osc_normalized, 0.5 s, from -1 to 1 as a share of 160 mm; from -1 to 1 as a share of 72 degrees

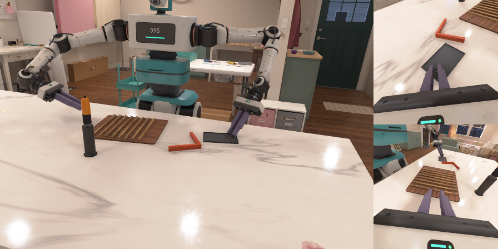R 450 -230 97, -22 87 -44, 97 24 0, 25. L 329 438 27, 62 -34 -71, -48 -88 0, 13. Base. Camera 1453 561 495, -89 -26 -37, -30 95 4

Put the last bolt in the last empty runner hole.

[0.000, 0.000, 0.000, 0.000, 0.000, 0.000, 0.62, 0.002, 0.000, -0.041, 0.000, 0.000, 0.000, 0.80, 0.000, 0.000, 0.000]
